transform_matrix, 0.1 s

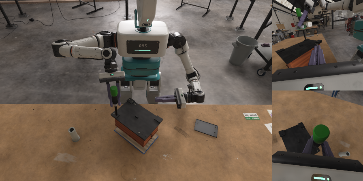R 525 -153 1076, 65 12 -75, 18 -98 0, 30. L 404 86 971, 0 -99 -10, -100 0 0, 2. Base. Camera 1087 -64 1767, -69 2 -72, 1 100 2
right matrix: 0.740 0.181 0.648 0.525 0.138 -0.984 0.117 -0.153 0.659 0.003 -0.752 1.076; gripper: 0.030
left matrix: -0.001 -1.000 -0.004 0.404 -0.100 0.004 -0.995 0.086 0.995 -0.001 -0.100 0.971; gripper: 0.002
base: 0.000 0.000 0.000

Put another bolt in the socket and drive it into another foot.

right matrix: 0.743 0.180 0.645 0.525 0.136 -0.984 0.118 -0.154 0.656 0.000 -0.755 1.071; gripper: 0.000
left matrix: 0.001 -1.000 -0.003 0.404 -0.099 0.003 -0.995 0.085 0.995 0.001 -0.099 0.971; gripper: 0.000
